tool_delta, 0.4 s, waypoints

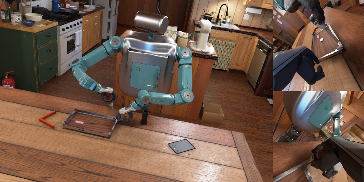R -79 750 1339, 29 95 10, 90 -31 32, 25, tips 17 26 124, 24 66 125, 7 66 124. L 21 839 1248, 0 100 0, 99 0 17, 3, tips 17 -34 107, 18 -60 108, 6 -44 74. Base. Camera 911, 5 44 90, 99 -12 0

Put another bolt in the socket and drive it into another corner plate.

R498504508500500500485t501533487i498488496m499487495 L500500500500500500499t500499500i500501500m500500500 B500500500
